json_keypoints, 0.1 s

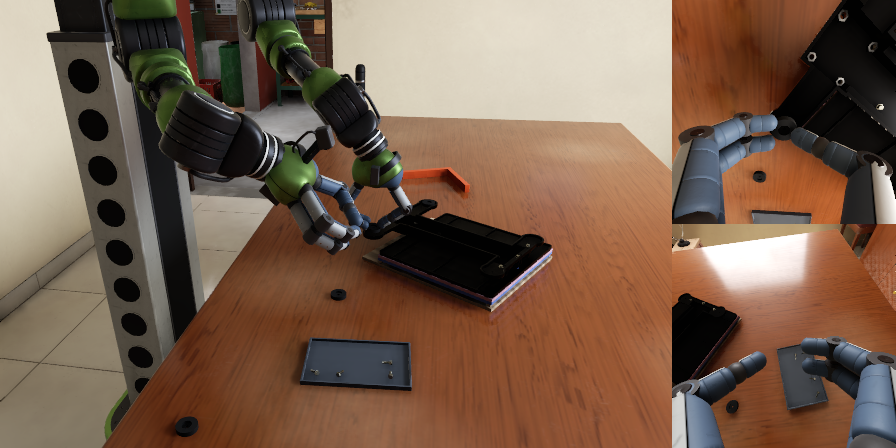R 442 -421 190, 76 -3 -65, -4 -100 1, 34, tips 0 -26 130, 12 25 131, -12 25 131. L 426 -130 60, -5 0 -100, 100 0 -5, 14, tips 0 15 128, 12 -15 131, -12 -16 130. Base. Camera 546 -1067 511, -18 89 -42, 98 19 -2
{"right": {"points": [351.1, -417.3, 268.3, 443.1, -394.5, 190.0, 441.1, -448.2, 190.3], "thumb": [0.0, -26.0, 129.7], "index": [11.5, 24.7, 130.8], "middle": [-11.5, 25.0, 130.8]}, "left": {"points": [431.7, -129.8, 179.6, 442.8, -129.8, 58.9, 409.2, -129.9, 60.5], "thumb": [0.0, 15.3, 128.4], "index": [11.5, -15.2, 130.9], "middle": [-11.5, -15.7, 130.4]}, "base": [0.0, 0.0, 0.000]}

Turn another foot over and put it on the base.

{"right": {"points": [351.0, -417.3, 268.1, 443.1, -394.4, 189.9, 441.1, -448.2, 190.3], "thumb": [0.0, -26.1, 129.6], "index": [11.5, 24.6, 130.7], "middle": [-11.5, 25.4, 130.7]}, "left": {"points": [431.6, -129.8, 174.3, 435.6, -129.7, 53.9, 415.6, -129.9, 54.9], "thumb": [0.0, 10.7, 126.5], "index": [11.5, -11.3, 129.0], "middle": [-11.5, -11.3, 127.9]}}
